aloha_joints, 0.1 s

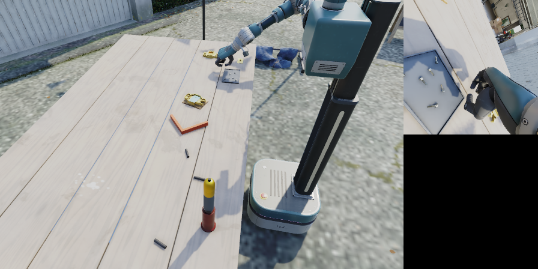R joints 17 82 -49 114 30 -37 34, 455 -371 785, 10 -28 -95, 95 33 0, 5, tips 17 33 106, 18 62 107, 6 43 74, -10 40 66, -22 39 59. Torso joints 673. Base. Camera 310 1013 1538, 14 -71 -69, -98 -19 -1
[0.294, 1.436, -0.850, 1.984, 0.521, -0.639, 0.589, 0.05, 0.017, 0.033, 0.106, 0.018, 0.062, 0.107, 0.006, 0.043, 0.074, -0.010, 0.040, 0.066, -0.022, 0.039, 0.059, 0.673, 0.000, 0.000, 0.000]

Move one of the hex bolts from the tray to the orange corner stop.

[0.283, 1.444, -0.838, 2.019, 0.536, -0.680, 0.687, 0.05, 0.018, 0.032, 0.106, 0.018, 0.062, 0.108, 0.006, 0.043, 0.074, -0.010, 0.040, 0.066, -0.021, 0.039, 0.059, 0.673, 0.000, 0.000, 0.000]
